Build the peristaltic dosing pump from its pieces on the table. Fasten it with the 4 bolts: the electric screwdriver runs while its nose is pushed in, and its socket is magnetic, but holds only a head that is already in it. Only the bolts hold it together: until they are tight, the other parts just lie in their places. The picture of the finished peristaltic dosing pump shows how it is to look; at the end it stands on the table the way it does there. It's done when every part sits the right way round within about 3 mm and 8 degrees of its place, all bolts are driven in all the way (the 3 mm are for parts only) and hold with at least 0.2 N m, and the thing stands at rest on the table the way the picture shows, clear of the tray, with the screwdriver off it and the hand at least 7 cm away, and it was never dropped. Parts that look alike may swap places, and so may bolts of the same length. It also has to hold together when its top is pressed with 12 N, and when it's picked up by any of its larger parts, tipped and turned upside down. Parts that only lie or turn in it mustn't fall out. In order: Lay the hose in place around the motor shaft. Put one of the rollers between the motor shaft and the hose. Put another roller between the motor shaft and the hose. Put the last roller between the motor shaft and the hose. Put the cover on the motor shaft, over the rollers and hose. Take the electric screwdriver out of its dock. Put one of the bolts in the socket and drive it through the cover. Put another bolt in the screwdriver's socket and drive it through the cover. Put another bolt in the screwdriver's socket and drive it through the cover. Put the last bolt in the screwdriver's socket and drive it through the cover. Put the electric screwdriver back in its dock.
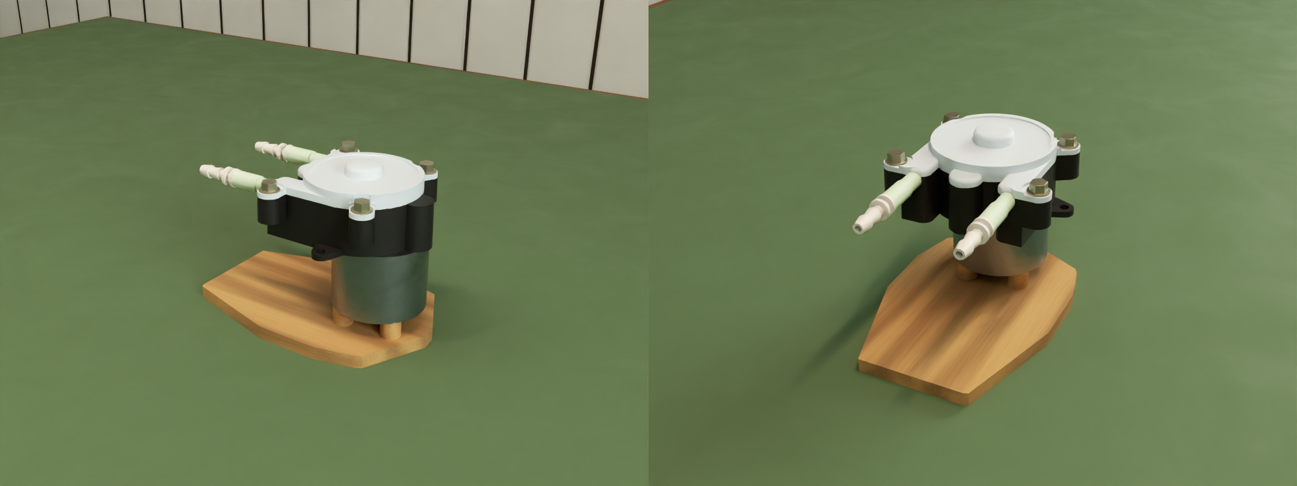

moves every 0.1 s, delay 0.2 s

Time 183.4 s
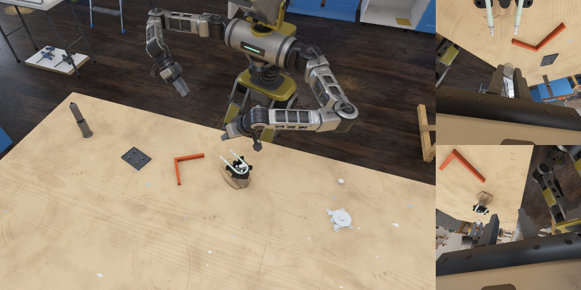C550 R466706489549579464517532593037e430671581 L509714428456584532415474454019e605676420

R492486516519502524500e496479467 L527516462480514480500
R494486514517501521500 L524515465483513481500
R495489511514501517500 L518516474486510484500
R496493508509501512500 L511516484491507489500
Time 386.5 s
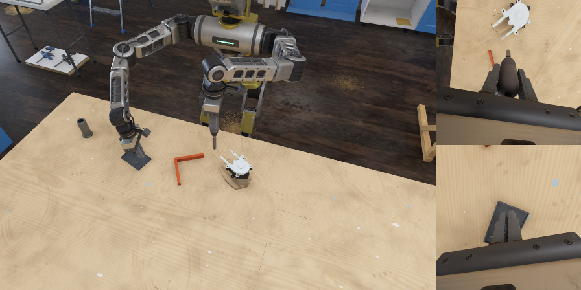C550 R422745433522597493500493400004e406671506 L498682418499600499483499401032e561646448

R527494495486472492500
R527494495485472492500
R527493495484472493500
R526493495483473493500
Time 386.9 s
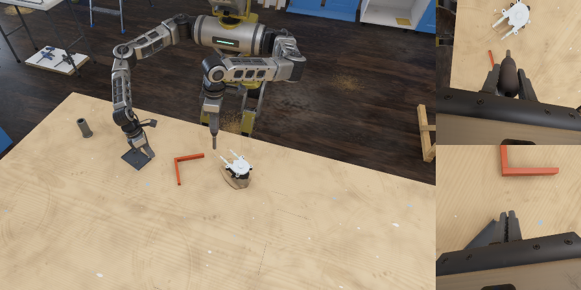C550 R435742431540591487543469415004e405675508 L498682418499600499483499401032e561646448

R526493495482474494500
R527494496481475494500
R527494496480475495500
R526493496479476495500
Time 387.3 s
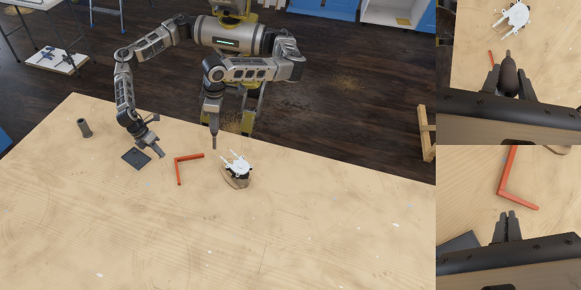C550 R447739428554582482566445449004e405680508 L498682418499600499483499401032e561646448

R527492496477477495500
R527492496476478495500
R528492495476479496500
R528492494475480496500
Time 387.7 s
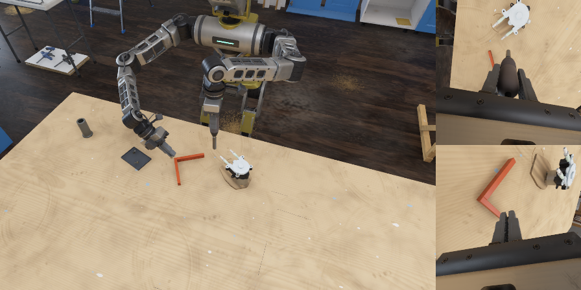C550 R458736427566571477572431494004e406685509 L498682418499600499483499401032e561646448

R528492495474481496500
R527493495473482496500
R526493496473483497500
R526493495472484498500
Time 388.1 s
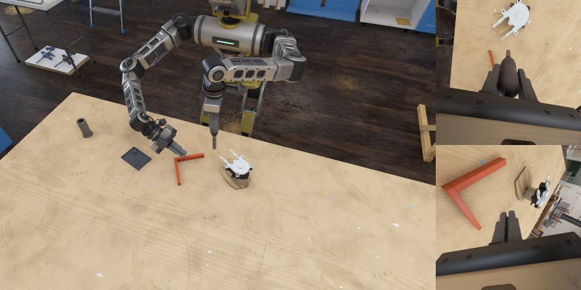C550 R469733425576559474565432535004e409690509 L498682418499600499483499401032e561646448

R527492495471485498500
R527492494470486497500
R526492494470487497500
R526492496470489498500
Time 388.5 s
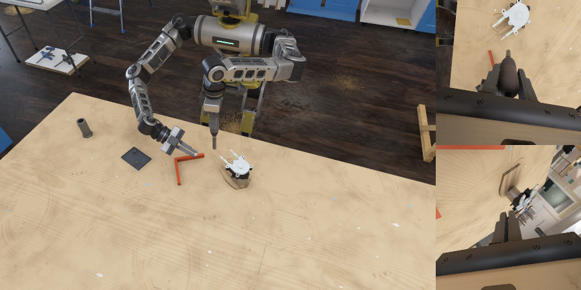C550 R482729422586542470548457577004e415700508 L498682418499600499483499401032e561646448

R525492497470491499500
R525494496475493499500
R525497494483495499500
R521499495491497499500
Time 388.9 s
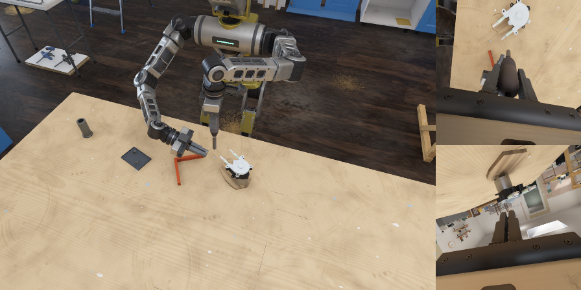C550 R491726420590529468536489593004e420706507 L498682418499600499483499401032e561646448

R515500496
R507501498
hold
hold
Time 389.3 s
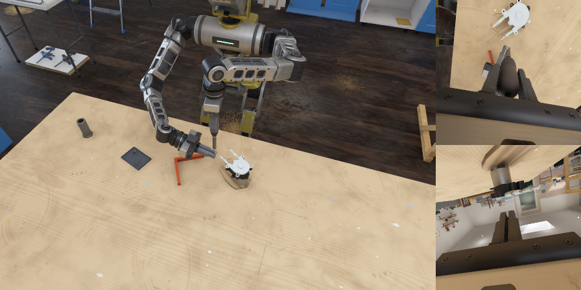C550 R499726418592524469532500595004e427709505 L498682418499600499483499401032e561646448

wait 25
R499498499499500500500
R496493497498500499500
R495490496498500498500
R497489498
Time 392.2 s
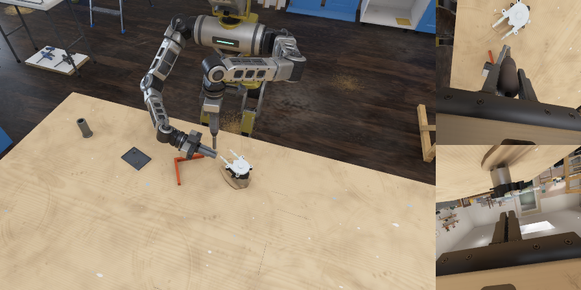C550 R499726418592524468533500595004e427708504 L498682418499600499483499401032e561646448

R499490500
R500492500
R500493500
R500494501
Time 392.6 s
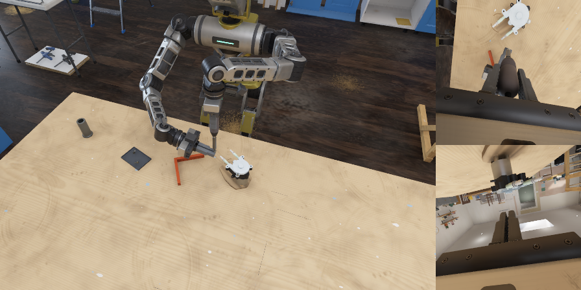C550 R498722417592522468533501595004e426708504 L498682418499600499483499401032e561646448

R500496501
R500497500
R500497500
R499496500
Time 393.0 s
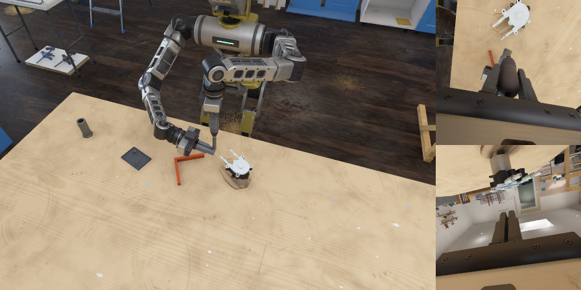C550 R498719417592522468533501595004e425707504 L498682418499600499483499401032e561646448

R499496500
R500495500
R500494500
R500493500
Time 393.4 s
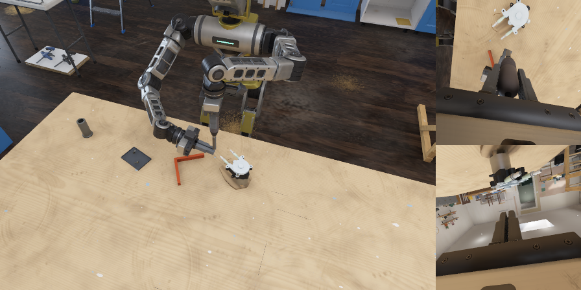C550 R497719417592523468533501595004e425706504 L498682418499600499483498401032e561646448

R500494500
R500495500
R500497500
hold
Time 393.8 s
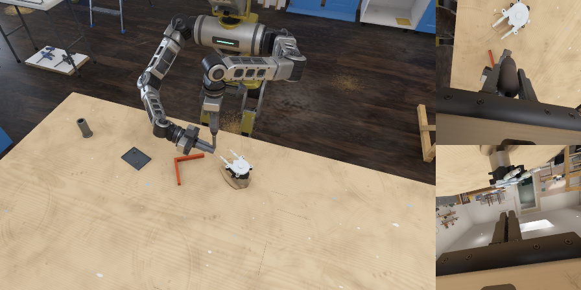C550 R498717417592523468533501595004e424706504 L498681418499600499483499401032e561646448

R500497499
R500499499
R500500499
R500502500 L501503501501500500500
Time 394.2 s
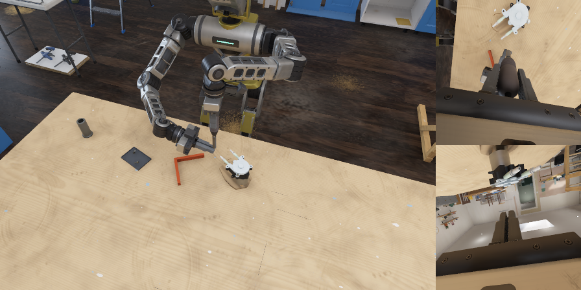C550 R497717417592523468533501595004e425705504 L498681418499600498483498401032e561646448

R500503500
hold
hold
hold
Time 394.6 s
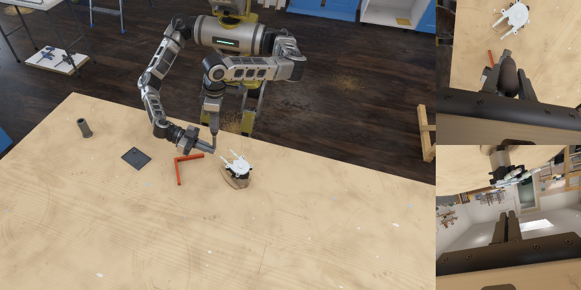C550 R498718417592522468532501595004e425706504 L498682418499600498483498401032e562646448

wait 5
L500500500
hold
hold
L500500501
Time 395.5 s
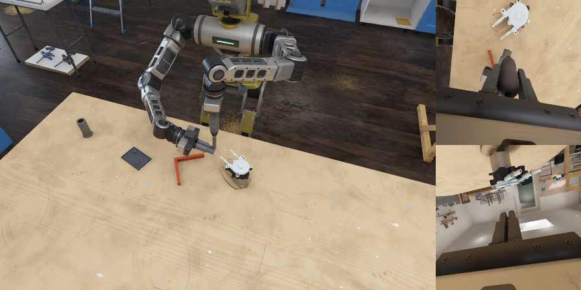C550 R498718417592522468532501595004e425706504 L498682418499600499483498401032e562646448

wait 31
R500500500500500500514
R500500500500500500512
hold
hold
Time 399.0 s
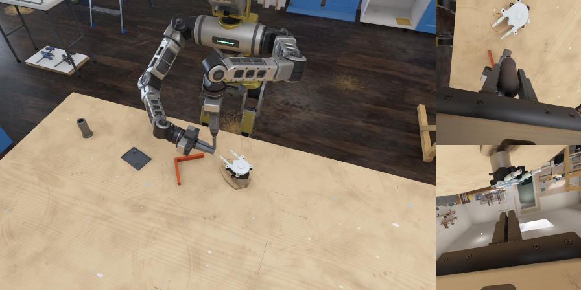C550 R498718417592522468533501595015e425706504 L498682418499600499483498401032e562646448

L500498500
R500502501 L500495500
R500505500 L502491500
R504508499 L507493501500500499500e505493501
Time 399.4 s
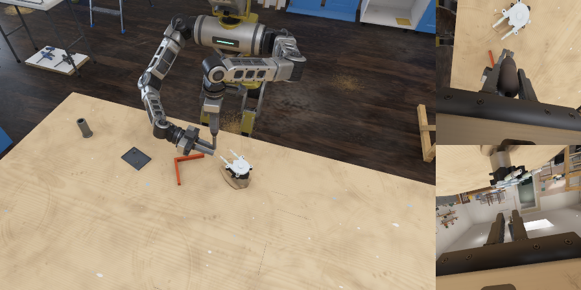C550 R498718417592522468532501595016e425706504 L498682418499600499483499401032e561646448

R511510496 L515498503501500497500e510491502
R525510491501500501500 L525510505501500493500e517493501
R536508486501501502500 L533521507502500490500e522497501
R543503483501501502500 L538528508502500490500e526499501
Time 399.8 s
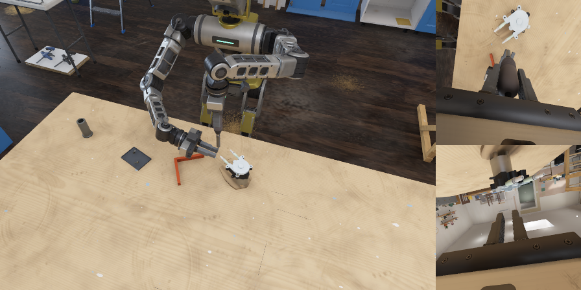C550 R503722415592523468532500595016e430707502 L504682419504600500483501401032e566643449

R542503484501500502494 L539529508502500491500
R534503487501500502500 L526525506502500494500
R524506491501500501491 L511519502
R512508495 L501510500500500499500
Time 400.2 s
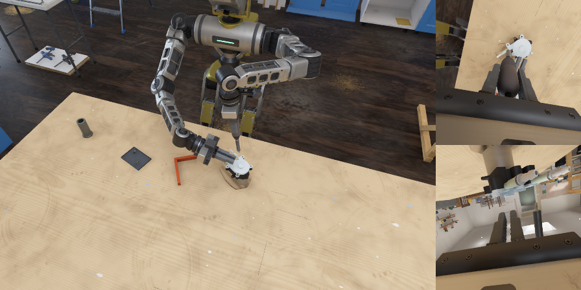C550 R518723409592525469532500595009e441704495 L518693422516599502483505402032e574644449

R504508499
hold
hold
R500500500
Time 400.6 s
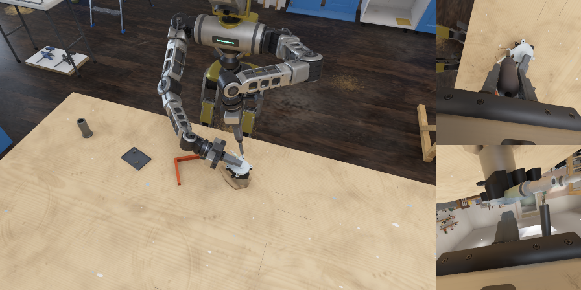C550 R523727408591526469532500595000e449703492 L519697422518598503483506402032e576646448

L500499500
hold
hold
R500500500
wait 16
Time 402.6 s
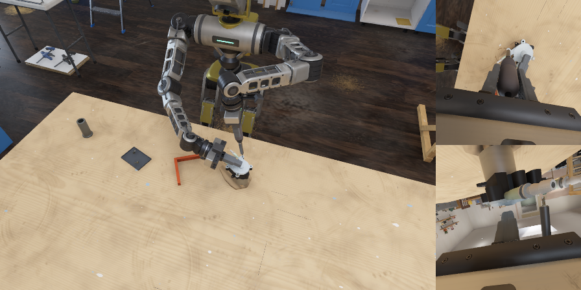C550 R523727407591526469532500595000e449703492 L519697422517598503483506402032e576646448

R500502501 L500501499
R500504502 L501503498
R499505501 L500503498
R499505500 L500502499
R500504500 L500502500
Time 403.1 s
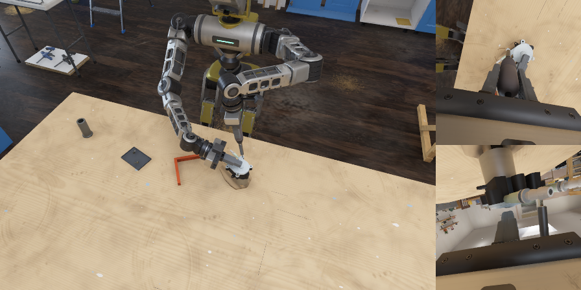C550 R523728408591526469532500595000e449704493 L519698421517598503483506402032e576647448

R501503501 L500503500
R501503501 L499502500
R500504500 L498502500
R500505500 L498503500
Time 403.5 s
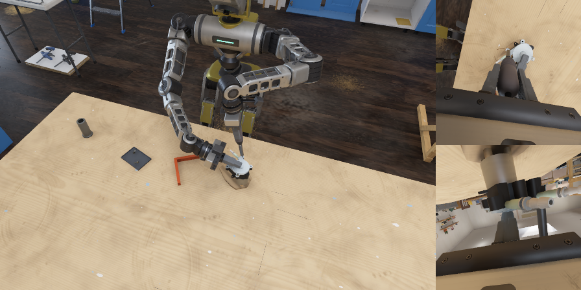C550 R523729408591526469532500595000e449704493 L519699421517598503483506402032e576647448

R499506500 L499504499
L501504499500500502500
L504504499500500504500
R499506500 L507504500499500506500
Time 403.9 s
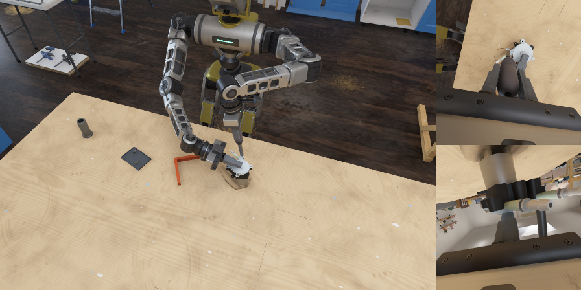C550 R523729408592525469532500595000e450705493 L519699421518598502483505402032e575647448

L509504501499500508500
L509504501499500508500
L509505502500500508500
L510506502500500508500
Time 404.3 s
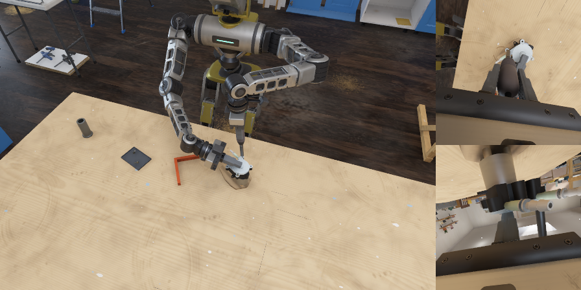C550 R523729408592525469532500595000e450705493 L522699422509600500483501401032e584649449

L511506502500500507500
hold
hold
hold
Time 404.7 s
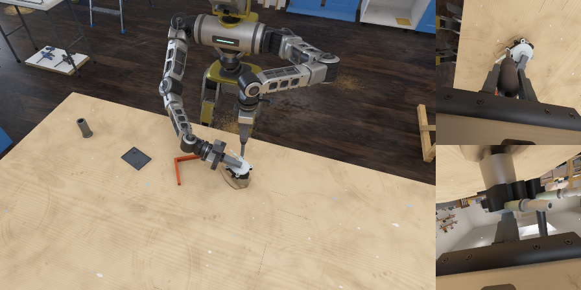C550 R523729408592525469532500595000e450705493 L526699422499600499483499401032e592650451

hold
L500505499500500501500
hold
L500504499
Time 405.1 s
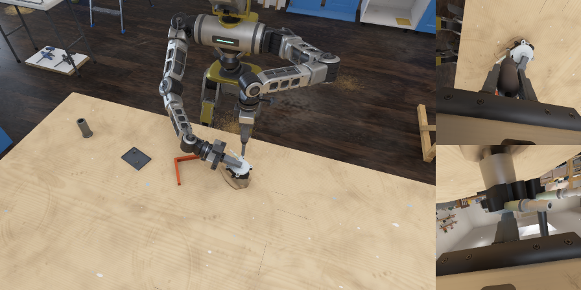C550 R523729408592525469532500595000e450705493 L526699423500600500483499401032e592650451

L500503500
L499500499
L499496499500500499500
L495494498500500496500
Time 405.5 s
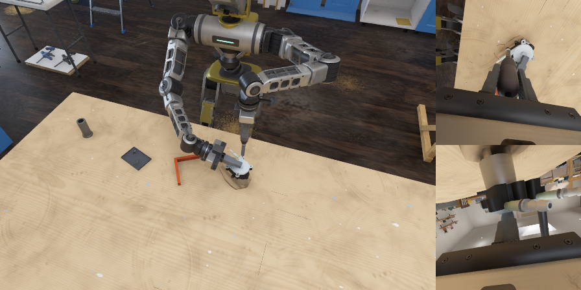C550 R523729408592525469532500595000e450705493 L526699423499600500483500401032e592650451

L491493498501500492500e477489495
L488497498502500490500
L488498497502500490500
L491499498501500492500
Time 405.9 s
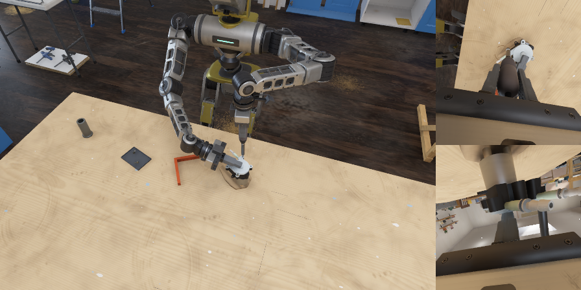C550 R523729408592525469532500595000e450705493 L523697422507600501483502401032e587648450

L495499498500500495500
L498499499500500498500
hold
hold
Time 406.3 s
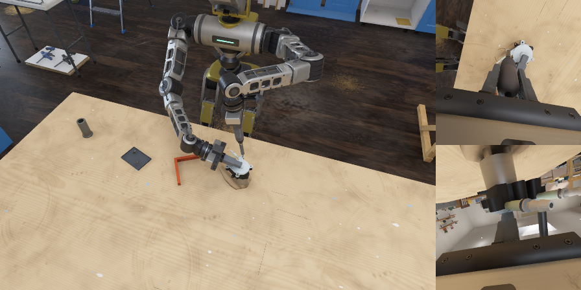C550 R523729408592525469532500595000e450705493 L520697421518598502484505401032e577646448

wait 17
L499501499
L499502499
L499503499501500499500
L500503499
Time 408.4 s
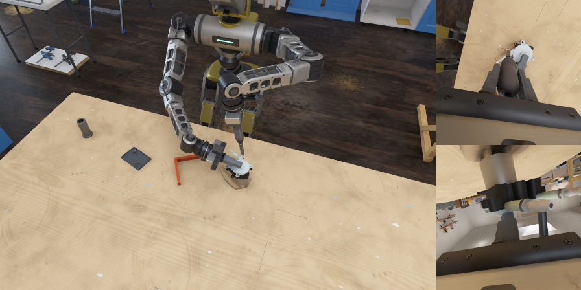C550 R523729408592525469532500595000e450705493 L520697421517598503484506401032e576646448

L500502500
L500502500
L499502500
L498502500
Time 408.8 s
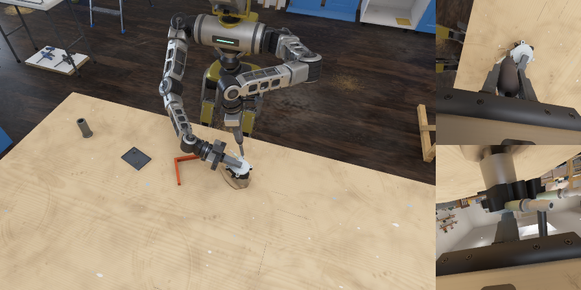C550 R523729408592524469532500595000e450705493 L519699421518598503484506402032e576647448

L497502500
L498502499
L500501499499500502500
L502501500499500504500
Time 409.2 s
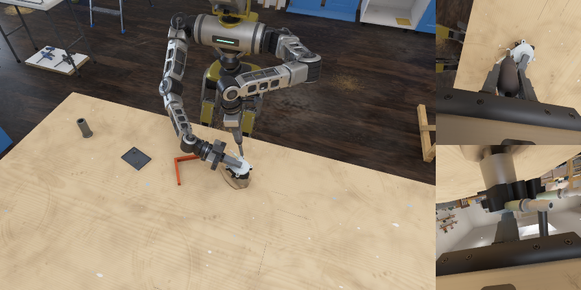C550 R523729408592524469532500595000e450705493 L519699421518598504484507402032e575647448

L504500500499500506500
L506500500498500507500
L509501500498500508500
L510501501498500509500
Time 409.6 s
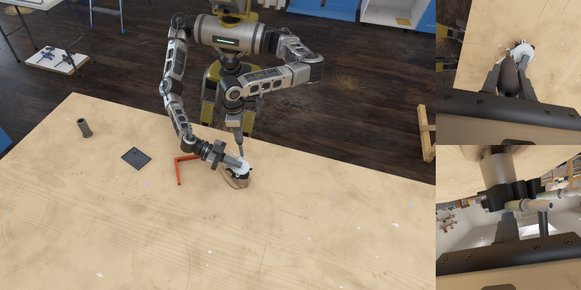C550 R523729408592525469532500595000e450705493 L520700422515599503484506401032e578648448

L511501501498500509500
L510501501498500508500
L507501500499500505500
hold
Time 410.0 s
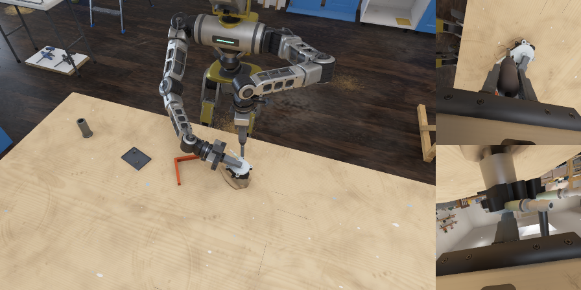C550 R523729408592525469532500595000e450705493 L524700423504600501483501401032e588650450

hold
hold
hold
hold
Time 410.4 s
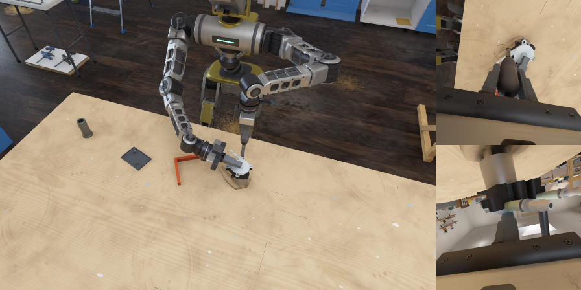C550 R523729408592524469532500595000e450705493 L526701423499600500483500401032e592651451

hold
L501502499
L500504499
L500505499
L500506499
L500506499
L500506499
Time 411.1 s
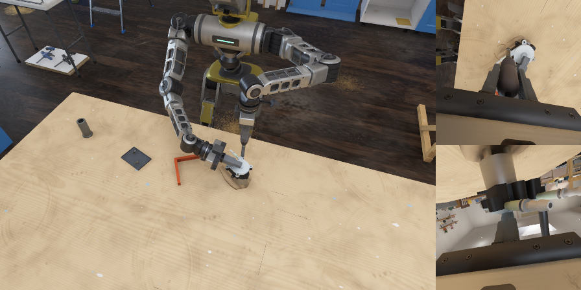C550 R523729408592525469532500595000e450705493 L526701423499600500483500401032e592651451

L500506499
L500506499
L500506499
hold
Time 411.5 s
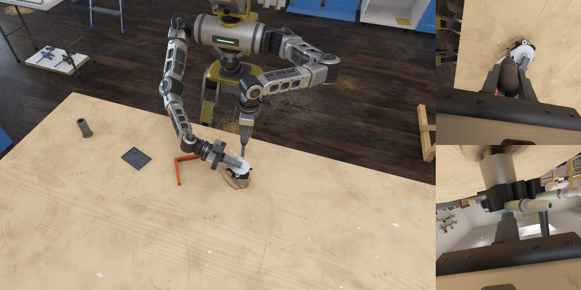C550 R523729408592525469532500595000e450705493 L526702423499600500483500401032e592651451

hold
L500506499
hold
hold
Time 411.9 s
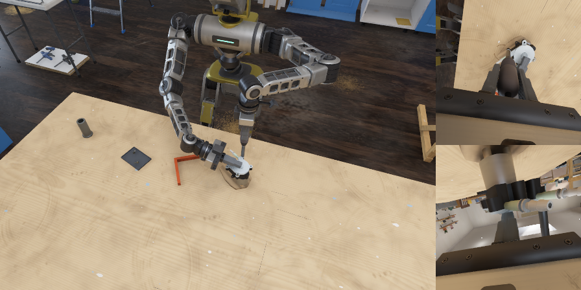C550 R523729408592525469532500595000e450705493 L526702423499600500483500401032e592651451

L500506499
hold
L500506498
hold
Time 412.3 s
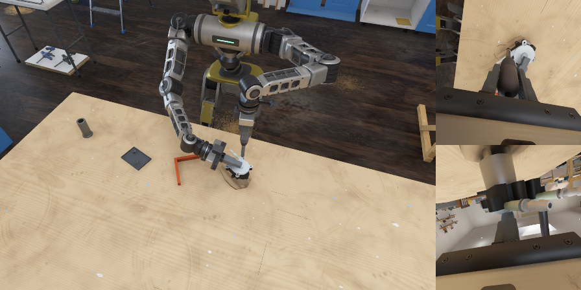C550 R523729408592525469532500595000e450705493 L526702423499600500483500401032e592651451

L500506499
L499506499
hold
hold
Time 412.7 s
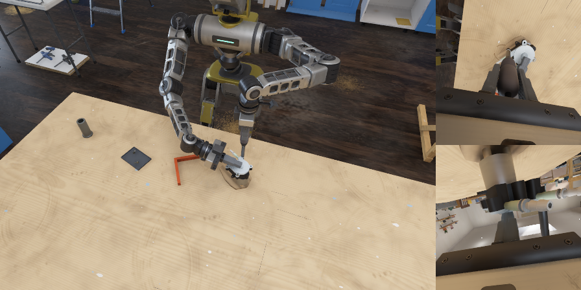C550 R523729408592525469532500595000e450705493 L526702423499600500483500401032e592651451

L500506499
hold
L500506499
hold
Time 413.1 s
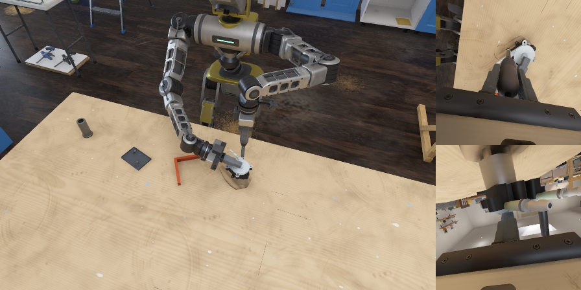C550 R523729408592525469532500595000e450705493 L525702423499600500483500401032e592651451

L500506499
hold
hold
L501506498
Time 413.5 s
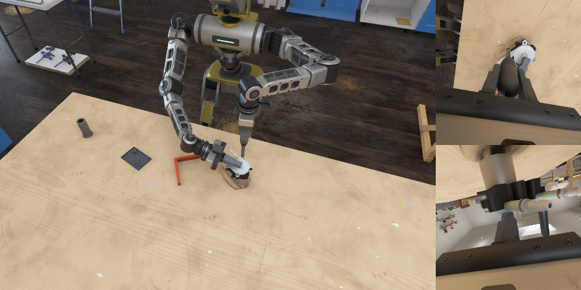C550 R523729408592525469532500595000e450705493 L525702423499600500483500401032e592651451

hold
hold
L500506499
hold
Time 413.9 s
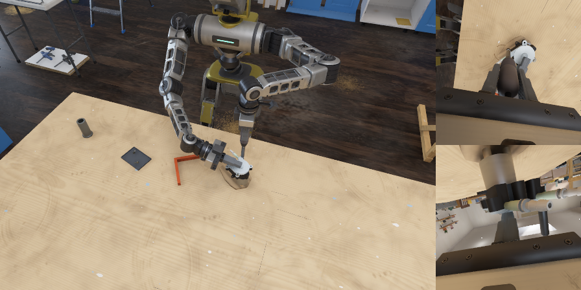C550 R523729408592525469532500595000e450705493 L526703423499600500483500401032e592652451

hold
hold
hold
hold
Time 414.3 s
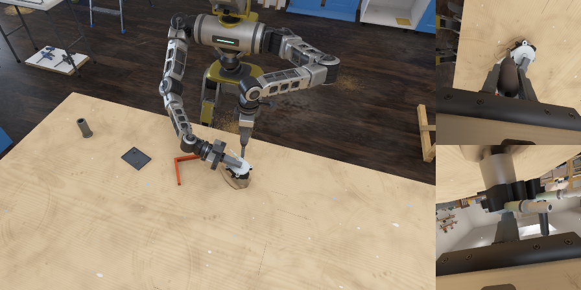C550 R523729408592525469532500595000e450705493 L526703423499600500485500401032e592652451

hold
hold
hold
hold
